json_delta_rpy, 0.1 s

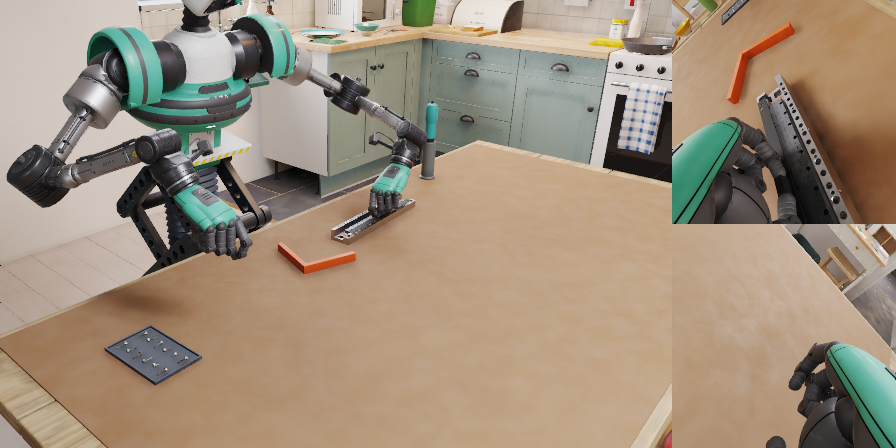R 525 -326 143, 0 -1 -100, 96 27 0, 29, tips 16 16 107, 16 77 108, 6 44 74, -10 40 66, -22 39 59. L 443 244 21, 0 -1 -100, -12 99 -1, 6, tips 17 -32 107, 18 -60 108, 7 -45 65, -10 -42 58, -21 -41 52. Base. Camera 1349 -931 658, -61 68 -41, 74 67 1

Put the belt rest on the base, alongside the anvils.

{"left": {"position": {"x": 0.4, "y": 0.3, "z": -1.3}, "grip": 0.00}}
